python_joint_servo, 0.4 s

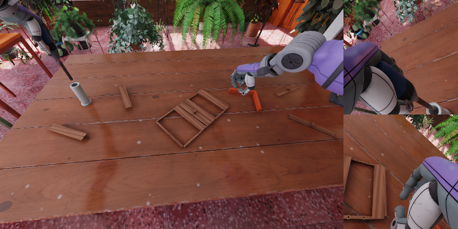R joints 119 68 -94 103 71 -51 29, 572 -297 133, 0 0 -100, 98 21 0, 5, tips 17 33 107, 18 61 108, 7 44 74, -10 40 66. L joints 116 41 -55 56 54 -81 22, 697 379 262, -3 0 -100, -97 -26 3, 26, tips 16 -25 124, 22 -67 124, 5 -64 123, -12 -66 122. Torso joints 363. Base. Head -5 50. Camera 183 -6 478, 64 -5 -77, -8 -100 0
right.servo_j([2.079, 1.193, -1.646, 1.793, 1.232, -0.882, 0.512])
right.gripper.move(0.005)
right.move_thumb(0.017, 0.033, 0.107)
right.move_index(0.018, 0.061, 0.108)
right.move_middle(0.007, 0.044, 0.074)
right.move_ring(-0.010, 0.040, 0.066)
left.servo_j([2.020, 0.723, -0.964, 0.976, 0.945, -1.405, 0.384])
left.gripper.move(0.026)
left.move_thumb(0.016, -0.025, 0.124)
left.move_index(0.022, -0.067, 0.124)
left.move_middle(0.005, -0.064, 0.123)
left.move_ring(-0.012, -0.066, 0.122)
torso.move(0.363)
base.move(0.000, 0.000, 0.000)
head.move(-0.084, 0.873)

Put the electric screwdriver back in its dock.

right.servo_j([2.079, 1.193, -1.646, 1.793, 1.232, -0.882, 0.511])
left.servo_j([2.004, 0.730, -0.961, 0.990, 0.944, -1.397, 0.391])
left.gripper.move(0.011)
left.move_thumb(0.019, -0.051, 0.115)
left.move_index(0.020, -0.050, 0.119)
left.move_middle(0.004, -0.060, 0.122)
head.move(-0.086, 0.872)
